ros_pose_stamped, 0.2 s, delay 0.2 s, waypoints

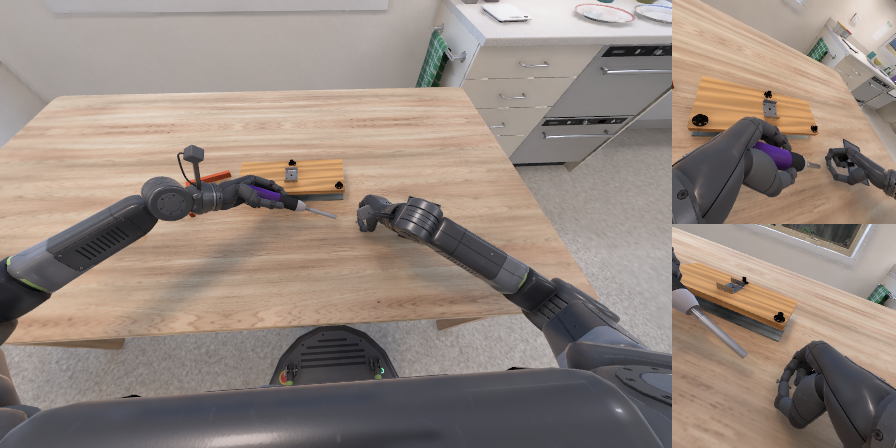R 445 -92 10, 3 36 -93, 100 1 3, 0, tips 18 39 106, 19 52 108, 7 44 66, -10 42 59, -21 41 54. L 459 111 108, -17 -88 -45, -95 3 31, 23, tips 16 -28 124, 23 -66 125, 6 -66 124, -10 -43 56, -22 -42 51. Base. Head -3 53. Camera 111 -3 550, 53 -4 -85, -6 -100 1
right_pose: {position: {x: 0.4453, y: -0.0925, z: 0.0095}, orientation: {x: -0.690, y: -0.700, z: -0.142, w: 0.119}}
right_gripper: {position: 0.0000}
right_thumb: {thumb_x: 0.0179, thumb_y: 0.0389, thumb_z: 0.1059}
right_index: {index_x: 0.0191, index_y: 0.0515, index_z: 0.1079}
right_middle: {middle_x: 0.0069, middle_y: 0.0443, middle_z: 0.0664}
right_ring: {ring_x: -0.0103, ring_y: 0.0415, ring_z: 0.0593}
right_little: {little_x: -0.0215, little_y: 0.0407, little_z: 0.0538}
left_pose: {position: {x: 0.4594, y: 0.1110, z: 0.1083}, orientation: {x: 0.649, y: -0.551, z: 0.256, w: 0.458}}
left_gripper: {position: 0.0232}
left_thumb: {thumb_x: 0.0155, thumb_y: -0.0281, thumb_z: 0.1236}
left_index: {index_x: 0.0227, index_y: -0.0661, index_z: 0.1249}
left_middle: {middle_x: 0.0059, middle_y: -0.0664, middle_z: 0.1237}
left_ring: {ring_x: -0.0100, ring_y: -0.0427, ring_z: 0.0560}
left_little: {little_x: -0.0219, little_y: -0.0415, little_z: 0.0511}
base: {forward: 0.0000, left: 0.0000, turn_left: 0.000}
head: {pan: -0.059, tilt: 0.922}

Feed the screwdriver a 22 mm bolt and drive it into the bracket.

right_pose: {position: {x: 0.4456, y: -0.0728, z: 0.0000}, orientation: {x: -0.722, y: -0.665, z: -0.146, w: 0.121}}
right_thumb: {thumb_x: 0.0186, thumb_y: 0.0426, thumb_z: 0.1042}
right_index: {index_x: 0.0193, index_y: 0.0493, index_z: 0.1064}
right_middle: {middle_x: 0.0068, middle_y: 0.0443, middle_z: 0.0664}
right_ring: {ring_x: -0.0095, ring_y: 0.0410, ring_z: 0.0597}
right_little: {little_x: -0.0210, little_y: 0.0399, little_z: 0.0547}
left_pose: {position: {x: 0.4586, y: 0.0998, z: 0.0684}, orientation: {x: 0.603, y: -0.562, z: 0.304, w: 0.476}}
left_gripper: {position: 0.0088}
left_thumb: {thumb_x: 0.0170, thumb_y: -0.0492, thumb_z: 0.1166}
left_index: {index_x: 0.0224, index_y: -0.0562, index_z: 0.1221}
left_middle: {middle_x: 0.0061, middle_y: -0.0570, middle_z: 0.1201}
left_ring: {ring_x: -0.0099, ring_y: -0.0428, ring_z: 0.0557}
left_little: {little_x: -0.0213, little_y: -0.0417, little_z: 0.0517}
base: {forward: -0.0005, left: 0.0003, turn_left: 0.001}
